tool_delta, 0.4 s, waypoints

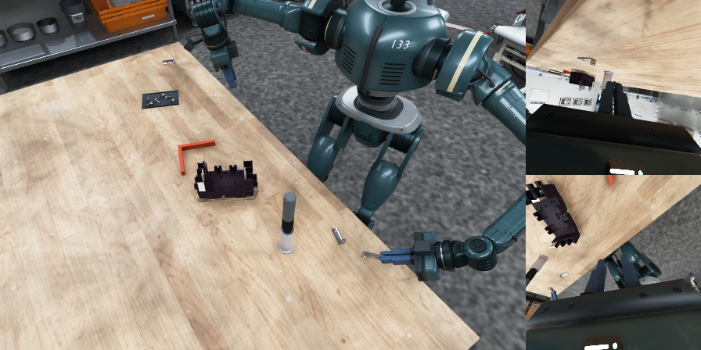R -94 606 923, 26 97 2, -6 0 100, 28. L 311 820 450, -84 50 23, -27 0 -96, 4. Base. Camera 1654, 0 75 67, 100 0 0

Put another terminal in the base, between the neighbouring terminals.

R501500499500499500500 L499499500500500500496 B482450500
